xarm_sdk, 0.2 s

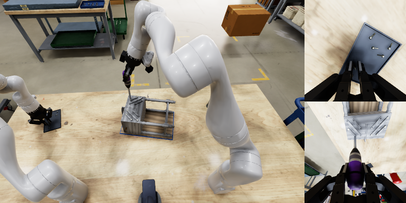R 494 79 323, 10 37 -92, -97 26 0, 33. L 451 597 30, 0 0 -100, 70 -72 0, 12. Camera -84 -5 821, 63 -4 -77, -7 -100 0
right.set_servo_cartesian([494.3, 78.8, 322.6, -180.0, 22.4, -105.1])
right.set_gripper_position(327)
left.set_servo_cartesian([451.1, 597.4, 29.9, -180.0, 0.1, 44.1])
left.set_gripper_position(119)

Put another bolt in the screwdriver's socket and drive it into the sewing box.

right.set_servo_cartesian([494.3, 78.7, 323.4, -179.9, 22.4, -105.1])
right.set_gripper_position(217)
left.set_servo_cartesian([451.0, 597.5, 26.9, -179.9, 0.1, 44.0])
